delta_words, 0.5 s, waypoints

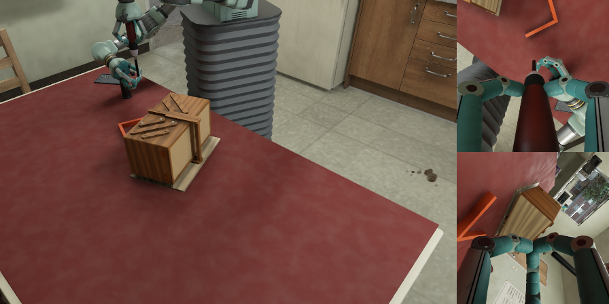R -377 696 1364, 71 28 -65, 30 -95 -7, 0, tips 0 -8 132, 7 4 132, -7 4 132. L -360 523 1357, 0 100 -1, -85 0 -53, 26, tips 0 23 132, 18 -9 132, -18 -8 132. Base. Camera 835, 0 61 79, 100 1 0

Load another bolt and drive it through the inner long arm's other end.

R right 14 down 11 near 19 tipaway 3 cw 4 tipright 9t500502499i496499498m504498498 L up 1 close 15t500484490i482513485m517511487 B500500500
